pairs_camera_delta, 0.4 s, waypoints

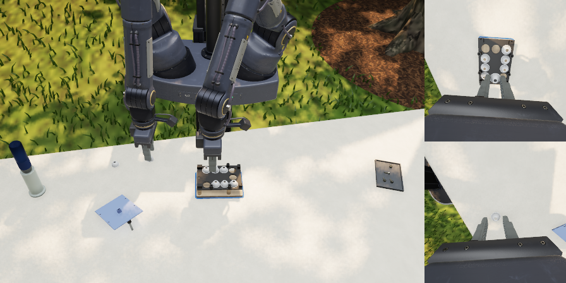R -201 33 1243, 0 72 70, -9 69 -71, 33. L 1 64 1121, 0 72 69, 0 69 -72, 22. Base. Camera 920, 0 -72 -69

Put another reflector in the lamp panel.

R: position x=+0 y=+0 z=+0 | L: position x=-17 y=+32 z=+8 rotation rx=-0.2 ry=-0.2 rz=+0.2 grip=-4 | base forward=+0 left=+0 turn_left=+0.0
